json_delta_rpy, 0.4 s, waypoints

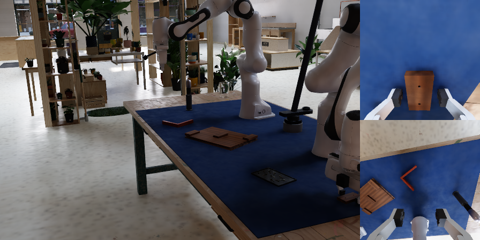R 591 -454 330, 0 0 -100, -17 -99 0, 50. L 291 751 15, 0 0 -100, -12 99 0, 55. Camera 1181 1678 610, -30 -92 -26, -95 32 -3

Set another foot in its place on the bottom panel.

{"right": {"position": {"x": 0.0, "y": -0.1, "z": 0.0}}, "left": {"position": {"x": -0.3, "y": -0.2, "z": -0.2}, "grip": 0.62}}
